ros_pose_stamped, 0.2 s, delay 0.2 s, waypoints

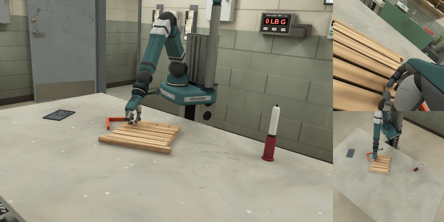R 472 377 31, -3 13 -99, 86 52 4, 3, tips 18 34 106, 18 61 107, 6 43 74. Base. Camera 905 1599 501, -42 -86 -29, -90 42 6
pose: {position: {x: 0.4720, y: 0.3775, z: 0.0310}, orientation: {x: -0.489, y: -0.869, z: -0.048, w: 0.046}}
gripper: {position: 0.0033}
thumb: {thumb_x: 0.0176, thumb_y: 0.0336, thumb_z: 0.1062}
index: {index_x: 0.0182, index_y: 0.0607, index_z: 0.1075}
middle: {middle_x: 0.0061, middle_y: 0.0432, middle_z: 0.0740}
base: {forward: 0.0000, left: 0.0000, turn_left: 0.000}

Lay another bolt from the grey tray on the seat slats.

pose: {position: {x: 0.4705, y: 0.3805, z: 0.0312}, orientation: {x: -0.540, y: -0.833, z: -0.076, w: 0.089}}
gripper: {position: 0.0029}
thumb: {thumb_x: 0.0176, thumb_y: 0.0334, thumb_z: 0.1063}
index: {index_x: 0.0183, index_y: 0.0600, index_z: 0.1074}
middle: {middle_x: 0.0061, middle_y: 0.0432, middle_z: 0.0742}
base: {forward: 0.0000, left: 0.0000, turn_left: 0.001}
